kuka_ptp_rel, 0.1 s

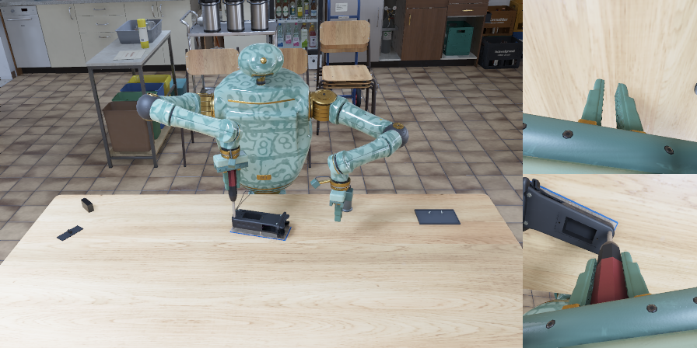R joints 126 28 -109 116 -100 90 -148, 424 -94 196, -1 -1 -100, 40 -92 1, 30. L joints 84 58 -79 112 -135 109 -87, 472 279 94, 0 0 -100, -96 27 0, 16. Torso joints 245. Base. Camera 1936 128 1078, -87 -7 -48, -6 100 -4

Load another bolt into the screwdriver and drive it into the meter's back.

R: GRIP(0.0)
